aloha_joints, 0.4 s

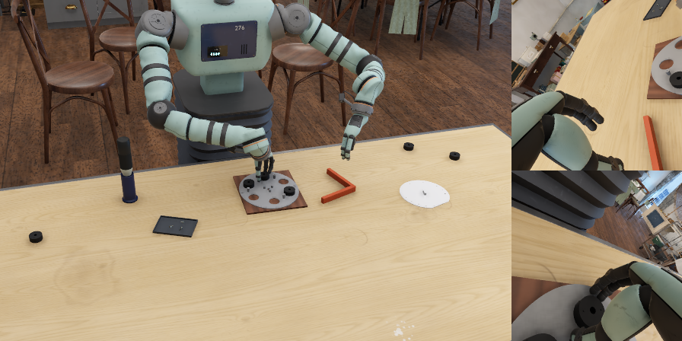R joints 58 18 -65 76 116 -88 -52, 368 45 25, 0 0 -100, -72 69 0, 46, tips 13 10 104, 20 68 105, 5 69 105. L joints 34 56 -21 102 91 -79 15, 516 266 161, 0 0 -100, -76 64 0, 46, tips 13 -10 105, 20 -68 106, 5 -69 106. Torso joints 264. Base. Camera 1901 -444 1050, -81 24 -53, 28 96 2
[0.598, 0.979, -0.371, 1.780, 1.581, -1.381, 0.255, 0.57, 0.013, -0.010, 0.105, 0.020, -0.068, 0.106, 0.005, -0.069, 0.106, 1.008, 0.306, -1.135, 1.319, 2.024, -1.542, -0.915, 0.57, 0.013, 0.010, 0.104, 0.020, 0.068, 0.105, 0.005, 0.069, 0.105, 0.264, 0.000, 0.000, 0.000]

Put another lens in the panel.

[0.598, 0.979, -0.371, 1.780, 1.581, -1.380, 0.255, 0.58, 0.013, -0.010, 0.105, 0.020, -0.068, 0.106, 0.005, -0.068, 0.106, 1.009, 0.305, -1.130, 1.316, 2.036, -1.546, -0.918, 0.27, 0.013, 0.023, 0.104, 0.020, 0.055, 0.105, 0.005, 0.055, 0.105, 0.264, 0.000, 0.000, 0.000]
